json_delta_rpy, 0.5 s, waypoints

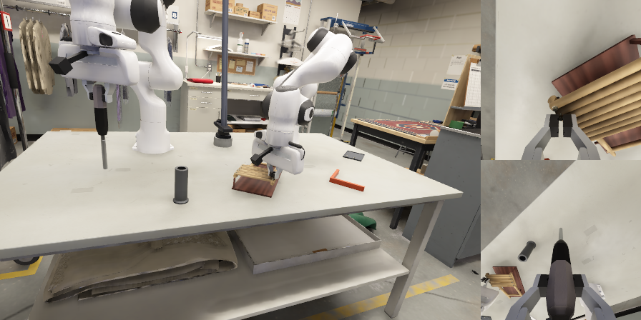R 577 -508 308, 0 0 -100, -61 -79 0, 27. L 586 -4 80, 0 1 -100, -94 -35 0, 5. Camera 1292 -425 406, -87 36 -33, 35 93 10

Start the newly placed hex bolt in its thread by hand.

{"right": {"position": {"x": -0.1, "y": 0.1, "z": 0.9}, "grip": 0.00}, "left": {"position": {"x": 0.3, "y": 0.4, "z": 1.0}, "rotation": {"roll": 0.0, "pitch": 0.0, "yaw": 0.1}, "grip": 0.08}}
